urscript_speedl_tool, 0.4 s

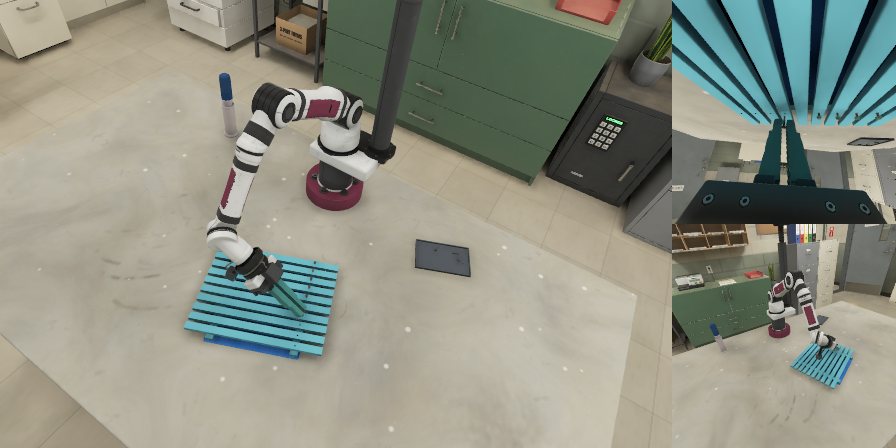R -9 854 480, 68 67 -29, 39 0 92, 6. Camera 902, 7 75 65, 100 -9 0

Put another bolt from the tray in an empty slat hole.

speedl(in_tool([0.010, 0.000, 0.001, 0.00, 0.00, 0.00]), a=5)
rq_move(254)
